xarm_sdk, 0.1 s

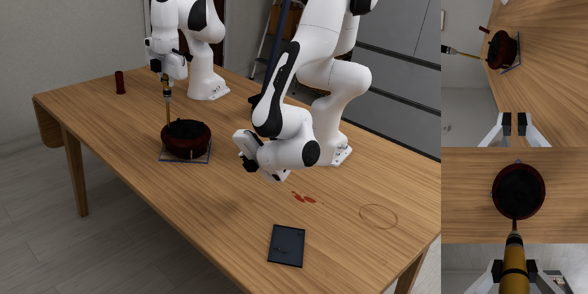R 497 -11 302, 1 0 -100, 0 100 0, 30. L 448 341 145, -1 -87 -50, -41 46 -79, 8. Camera 1236 1090 859, -57 -63 -53, -75 66 3
right.set_servo_cartesian([497.3, -11.4, 301.7, 180.0, 0.8, 179.9])
right.set_gripper_position(314)
left.set_servo_cartesian([448.5, 340.7, 144.9, -122.3, -21.4, -168.0])
left.set_gripper_position(85)

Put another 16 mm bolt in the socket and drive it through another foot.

right.set_servo_cartesian([497.2, -11.6, 293.7, 179.9, 1.3, 179.9])
right.set_gripper_position(3)
left.set_servo_cartesian([452.4, 365.1, 144.0, -125.9, -4.1, -178.3])
left.set_gripper_position(96)
